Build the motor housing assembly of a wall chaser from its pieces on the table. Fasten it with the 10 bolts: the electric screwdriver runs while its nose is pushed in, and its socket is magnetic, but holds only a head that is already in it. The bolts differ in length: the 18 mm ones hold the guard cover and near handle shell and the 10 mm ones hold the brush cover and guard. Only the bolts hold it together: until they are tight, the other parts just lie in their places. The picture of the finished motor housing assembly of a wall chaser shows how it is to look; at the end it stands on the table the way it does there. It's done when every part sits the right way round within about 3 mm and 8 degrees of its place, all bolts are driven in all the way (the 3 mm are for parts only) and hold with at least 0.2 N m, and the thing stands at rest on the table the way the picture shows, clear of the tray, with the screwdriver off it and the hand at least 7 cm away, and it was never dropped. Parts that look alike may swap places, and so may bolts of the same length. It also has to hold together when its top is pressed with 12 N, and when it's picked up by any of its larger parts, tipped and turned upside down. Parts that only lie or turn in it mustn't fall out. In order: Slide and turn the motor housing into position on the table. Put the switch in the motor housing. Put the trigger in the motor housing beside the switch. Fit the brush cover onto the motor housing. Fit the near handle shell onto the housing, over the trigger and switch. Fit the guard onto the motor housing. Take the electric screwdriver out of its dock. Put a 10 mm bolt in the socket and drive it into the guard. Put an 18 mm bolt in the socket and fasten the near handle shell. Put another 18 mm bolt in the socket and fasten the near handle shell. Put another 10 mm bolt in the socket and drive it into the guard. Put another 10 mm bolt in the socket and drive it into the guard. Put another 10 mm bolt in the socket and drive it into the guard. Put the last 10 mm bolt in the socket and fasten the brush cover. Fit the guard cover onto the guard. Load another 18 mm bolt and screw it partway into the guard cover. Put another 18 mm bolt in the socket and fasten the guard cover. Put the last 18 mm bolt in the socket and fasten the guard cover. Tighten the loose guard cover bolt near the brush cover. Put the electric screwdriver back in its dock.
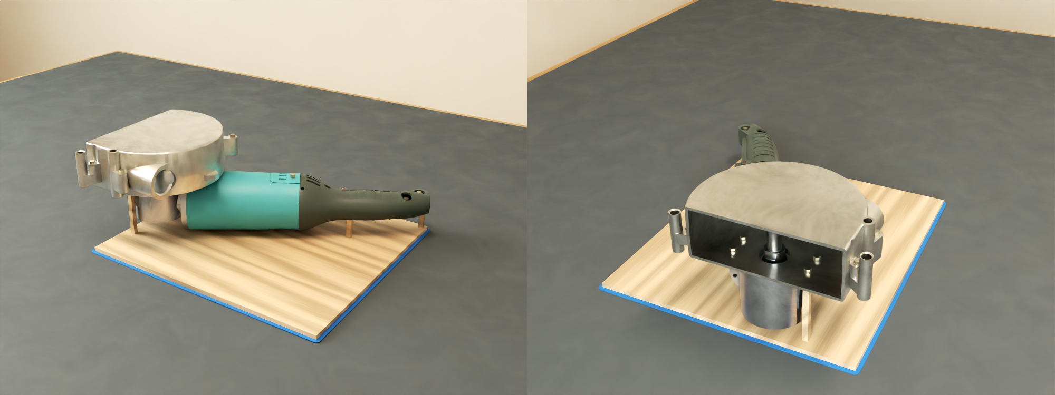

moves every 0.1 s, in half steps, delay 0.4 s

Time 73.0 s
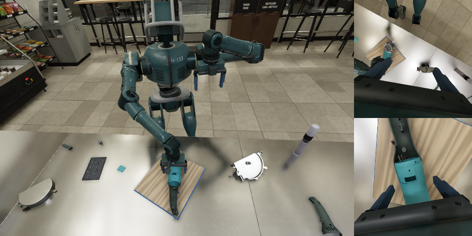C541 R486703370499600500400499503101e436618416 L532610423500600500599500514110e591585458

R500504500
hold
R500500500500500500460
R500500500500500500460
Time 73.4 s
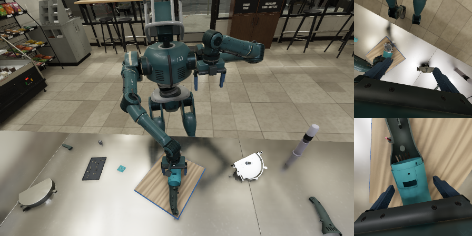C541 R486708370499600500400499503101e437621417 L532610423500600500599500514110e591585458

R500500500500500500460
R500500500500500500460
R500500500500500500460
R500500500500500500460
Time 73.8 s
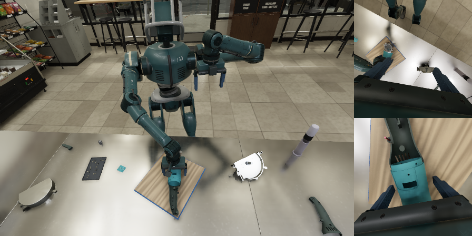C541 R486709370499600500400499503095e437622417 L532610423500600500599500514110e591585458

R500500500500500500490
R500500500500500500490
R500500500500500500490
hold
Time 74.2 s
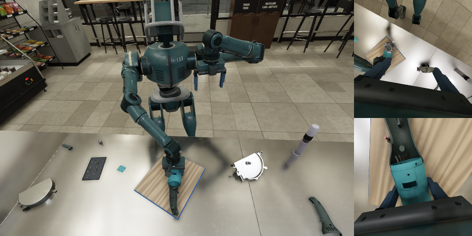C541 R486709370499600500400499503070e437622417 L532610423500600500599500514110e591585458

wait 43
R500498500
R500496500
R499492503500496500500
R499486507500492500500
R499484516500480500500
R499486527500468500500
R498486529500464500500
R496490535501458502500
R496494539501452502500
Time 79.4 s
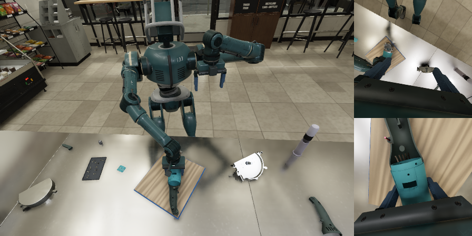C541 R486708371499600500400499500070e437621417 L532610423500600500599500514110e591585458

R495498542500450500500
R493498538500452500500
R493498536500452500500
R493496536500452500500
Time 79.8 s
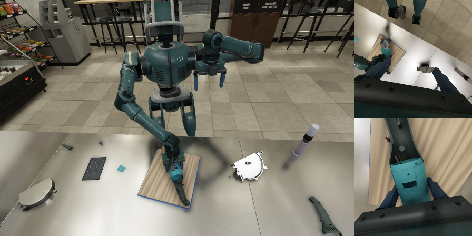C541 R485706378499600499404499471070e431617416 L532610423500600500599500514110e591585458

R493496536501452502500
R493496534501452502500
R493496532500454500500
R493496527500458500500e489488501
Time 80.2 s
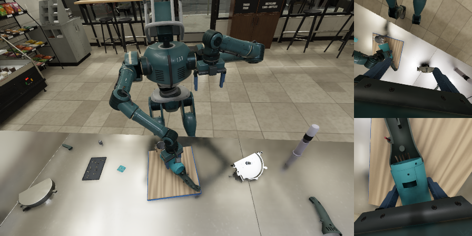C541 R484707386500600499422499438070e426614415 L532610423500600500599500514110e591585458

R494496525500466500500 Le500498500
R497496517500478500500e496492500
R497498512500486500500
hold
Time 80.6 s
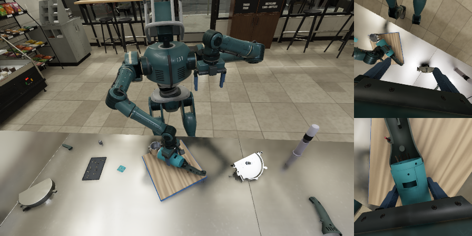C541 R482707393500600499448499414070e422613415 L532610423500600500599500514110e591585458

hold
R500498500498500501500
hold
hold
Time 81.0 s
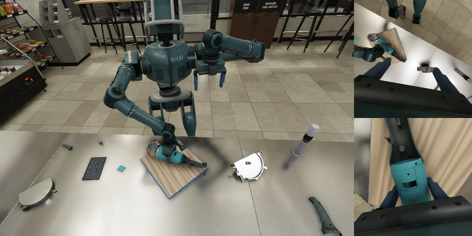C541 R481706396500600499463500407070e421611415 L532610423500600500599500514110e591584458

hold
hold
hold
hold
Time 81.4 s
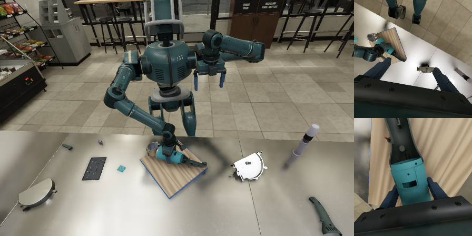C541 R481707396500600499463499407070e421611415 L532610423500600500599500514110e591584458

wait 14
R502498499
R502500499
R501502502
R500502500
R500504500
R502504499
R500502500
R500496500
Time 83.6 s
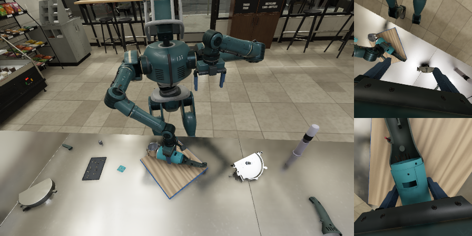C541 R481708396500600499463499407070e421612415 L532610423500600500599500514110e591584458

hold
hold
hold
hold
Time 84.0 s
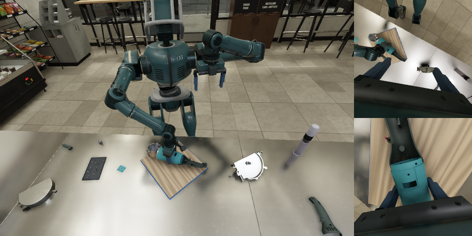C541 R482709396500600499463499407070e421613415 L532610423500600500599500514110e591584458

hold
hold
R500500500500500500522
hold
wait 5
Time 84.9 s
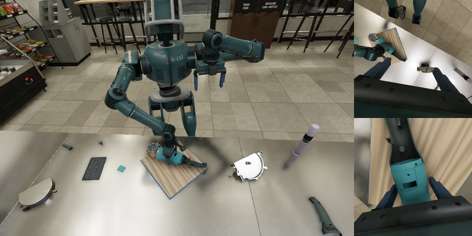C541 R482709396501600499463499407086e421613415 L532610423500600500599500514110e591584458

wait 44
R500496500
R500490500
R500480500
R500472500
R498462501
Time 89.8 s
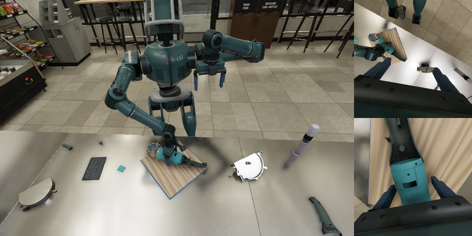C541 R481709396500600499463499407092e421613415 L532610423500600500599500514110e591584458

R495454503
R486452504
R474452510500504500500
R455462516501512502496
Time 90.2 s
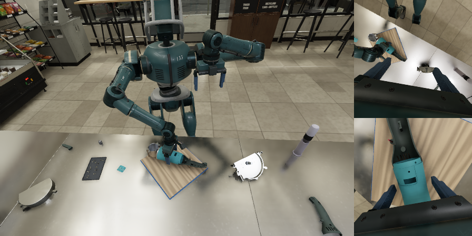C541 R481704396500600499463499407092e420610415 L532610423500600500599500514110e591584458

R435470521500526500500
R417480525502542499495
R410486528502558499500e418474529
R406490530503568501494
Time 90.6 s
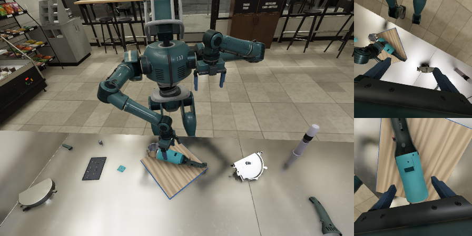C541 R477694398500600499461499408091e415604416 L532610423500600500599500514110e591584458

R408490529503572501500e405504542
R406492530502576499494
R408496529502576499500e408518558
R409498531503576501494e411524565
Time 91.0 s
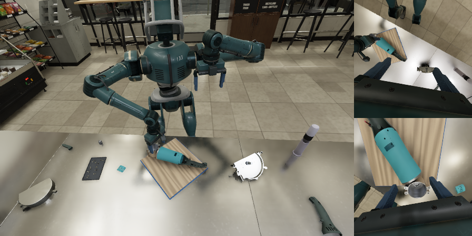C541 R460690403501600499432500426079e399598420 L532610423500600500599500514110e591584458

R410498530503574501500
R410500530500574500494e421522578
R407502532501574502500
R406502530503574501494
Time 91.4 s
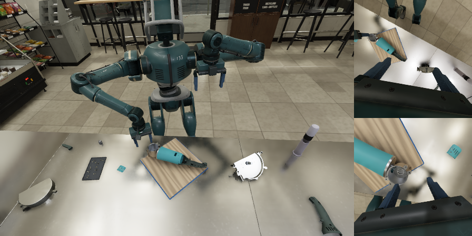C541 R440688410501600500404501473067e379599431 L532610423500600500599500514110e591584458

R410502528503576501500
R411502526501576502494
R411502526501574502500
R409504526501574502494
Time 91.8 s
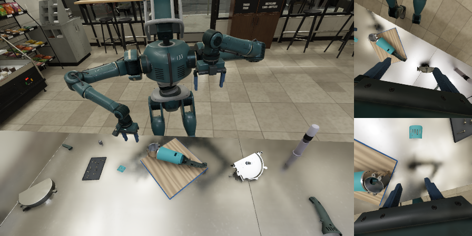C541 R421688416501600500404501527055e362604447 L532610423500600500599500514110e592584459

R407508527500574500500e476526597
R405510528500574500495
R405510528503572501500
R407514527503564501497e497516576
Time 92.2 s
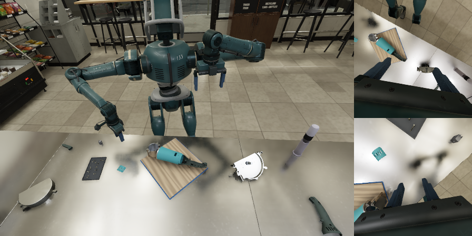C541 R402689421501600500432500574043e352608467 L532610423500600500599500514110e592584459

R410518528501552502500
R418522527501536502500
R429526524501520502500
R446528516
